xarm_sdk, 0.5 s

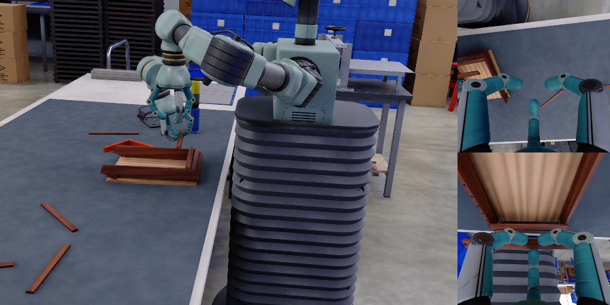R 406 -29 118, -39 -2 -92, -39 -90 19, 20, tips 0 -19 132, 15 7 131, -16 9 132. L 372 290 269, -1 0 -100, -42 91 0, 40, tips 0 28 133, 24 -14 133, -24 -14 133. Base. Camera 144 1613 652, 6 -94 -33, -100 -8 5
right.set_servo_cartesian([405.8, -29.0, 117.8, 168.4, 20.1, -27.4])
right.set_gripper_position(122)
right.move_thumb(0.0, -19.2, 131.9)
right.move_index(15.0, 7.5, 130.8)
right.move_middle(-16.2, 9.1, 131.9)
left.set_servo_cartesian([371.7, 290.1, 269.2, -180.0, -0.3, -155.4])
left.set_gripper_position(238)
left.move_thumb(0.0, 28.0, 132.6)
left.move_index(24.2, -14.0, 132.7)
left.move_middle(-24.2, -13.6, 133.1)
base.move(0.0, 0.0, 0.0)

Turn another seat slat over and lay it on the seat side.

right.set_servo_cartesian([402.8, -30.4, 61.6, 169.0, 18.6, -27.1])
right.set_gripper_position(99)
right.move_thumb(0.0, -18.3, 131.3)
right.move_index(12.8, 8.1, 130.1)
right.move_middle(-12.5, 7.2, 130.4)
left.set_servo_cartesian([371.8, 290.2, 269.1, -179.9, -0.3, -155.4])
left.set_gripper_position(236)
left.move_thumb(0.0, 27.5, 132.7)
left.move_index(24.2, -14.1, 132.6)
left.move_middle(-24.3, -13.6, 133.0)
base.move(0.0, 0.1, 0.0)
